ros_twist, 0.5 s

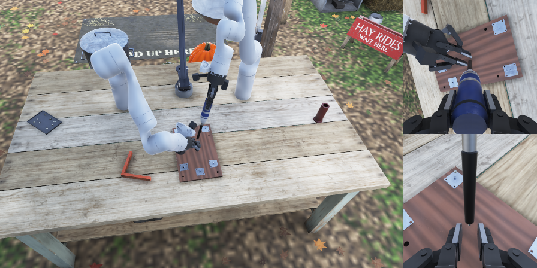R 414 2 832, -50 50 -71, 71 71 0, 20. L 345 71 1005, 26 -26 -93, -91 24 -33, 34. Camera 1171 -114 1844, -61 12 -78, 15 99 3

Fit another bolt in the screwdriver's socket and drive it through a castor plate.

right_twist: {linear: {x: 0.022, y: -0.100, z: 0.044}, angular: {x: -0.15, y: 0.09, z: -0.19}}
right_gripper: {position: 0.009}
left_twist: {linear: {x: -0.021, y: 0.012, z: 0.040}, angular: {x: 0.04, y: 0.04, z: 0.00}}
left_gripper: {position: 0.000}
